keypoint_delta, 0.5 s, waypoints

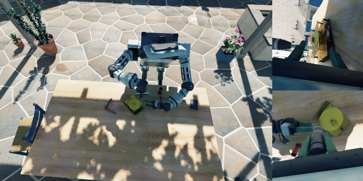R 59 1182 620, 2 100 1, -100 2 -1, 34. L 109 1349 634, -94 17 28, 16 99 -5, 66. Base. Camera 2187, 0 86 50, 100 0 0

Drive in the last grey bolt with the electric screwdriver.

R500498500490500500510500501 L500499500 B500500500
